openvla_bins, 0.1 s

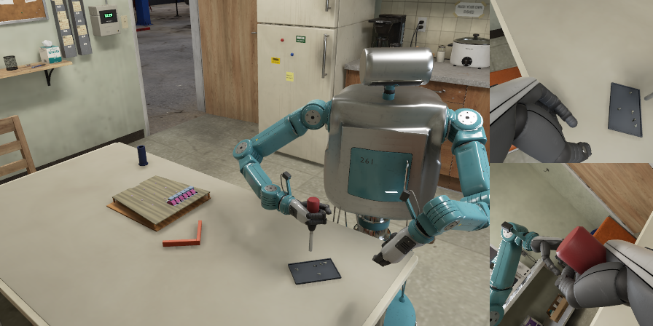R 270 156 1277, 100 2 -9, -9 49 -86, 0, tips 34 65 102, 20 39 66, 5 39 65. L 373 243 1147, -8 30 95, 65 -71 28, 14, tips 15 -26 124, 15 -68 125, 7 -44 74. Base. Camera 899, -3 -90 -43

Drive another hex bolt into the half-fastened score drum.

125 132 125 128 141 134 0 128 128 128 128 128 128 128 128 128 128 128 128 128 128 128 38 128 128 128 128 128 128 128 128 128 128 128 128
